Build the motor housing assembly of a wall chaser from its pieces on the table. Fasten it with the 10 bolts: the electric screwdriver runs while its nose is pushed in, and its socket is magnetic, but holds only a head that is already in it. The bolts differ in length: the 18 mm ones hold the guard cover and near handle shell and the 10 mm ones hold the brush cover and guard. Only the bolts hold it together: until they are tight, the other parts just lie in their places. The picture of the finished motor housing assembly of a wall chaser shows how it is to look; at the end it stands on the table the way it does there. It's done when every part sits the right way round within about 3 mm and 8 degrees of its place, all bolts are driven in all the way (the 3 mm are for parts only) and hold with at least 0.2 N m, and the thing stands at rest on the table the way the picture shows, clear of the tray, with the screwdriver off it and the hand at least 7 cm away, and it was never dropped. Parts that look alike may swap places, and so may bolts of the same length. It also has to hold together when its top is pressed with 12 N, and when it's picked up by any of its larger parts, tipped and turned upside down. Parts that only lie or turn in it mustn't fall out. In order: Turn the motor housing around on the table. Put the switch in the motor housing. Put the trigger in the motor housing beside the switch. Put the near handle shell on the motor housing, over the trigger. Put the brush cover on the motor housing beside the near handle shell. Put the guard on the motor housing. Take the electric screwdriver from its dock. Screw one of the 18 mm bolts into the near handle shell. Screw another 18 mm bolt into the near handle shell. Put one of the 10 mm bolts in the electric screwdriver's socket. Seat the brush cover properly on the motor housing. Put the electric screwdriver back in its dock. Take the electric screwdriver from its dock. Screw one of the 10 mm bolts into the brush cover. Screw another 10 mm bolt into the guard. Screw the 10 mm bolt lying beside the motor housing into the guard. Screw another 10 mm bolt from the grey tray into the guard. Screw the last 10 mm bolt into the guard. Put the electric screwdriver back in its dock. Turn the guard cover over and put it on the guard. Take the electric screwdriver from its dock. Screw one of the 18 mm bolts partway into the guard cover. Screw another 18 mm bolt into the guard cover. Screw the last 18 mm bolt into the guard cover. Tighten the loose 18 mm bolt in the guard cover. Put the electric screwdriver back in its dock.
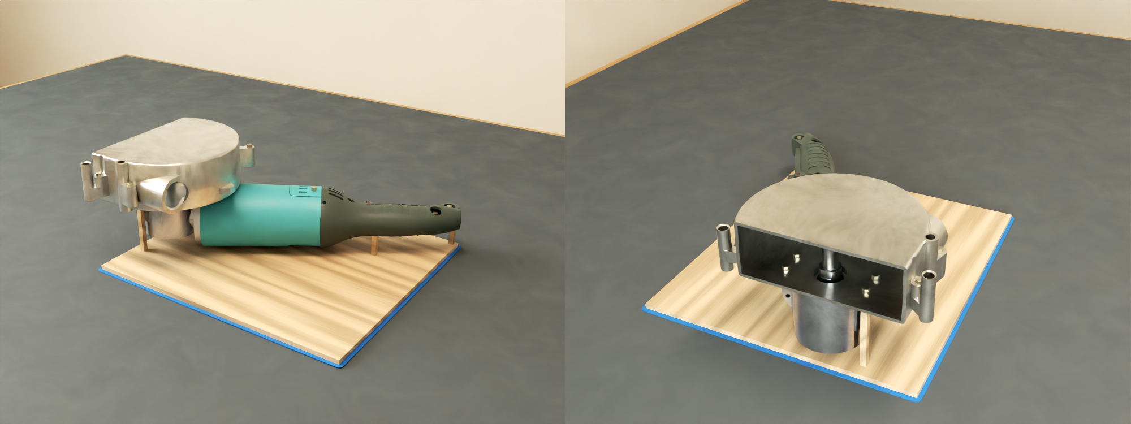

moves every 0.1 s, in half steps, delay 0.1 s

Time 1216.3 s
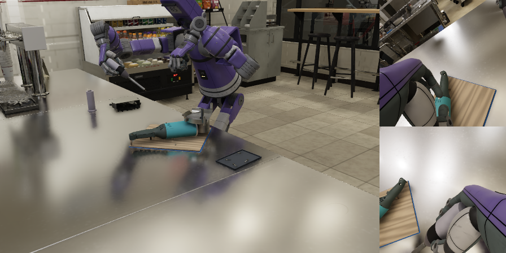C520 R414579665575566495444558441029t515524624i524568626m506568625r490543555e405566749 L486579641500600500576500565007t518468606i518437608m506456574r490460566e564578653

R501498502
hold
hold
hold
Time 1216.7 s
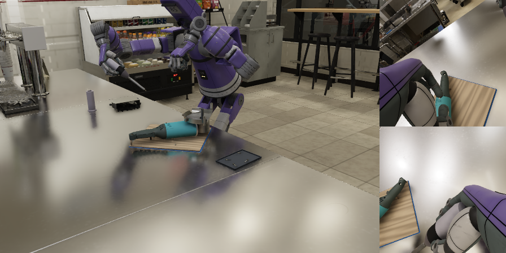C520 R414579665575566495444558441029t515524624i524568626m506568625r490543555e405566749 L487579641500600501576500565007t518468606i518437608m506456574r490460566e564578653

hold
B500502500
B501503500
B502505500
B502506500
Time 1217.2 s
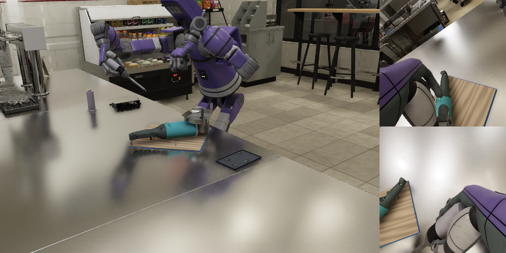C520 R415579665575566495444558441029t515524624i524568626m506568625r490543555e405566748 L487579640500600501576500565007t518468606i518437608m506456574r490460566e564578652

B502508500
B502509500
B503511500
B503512500
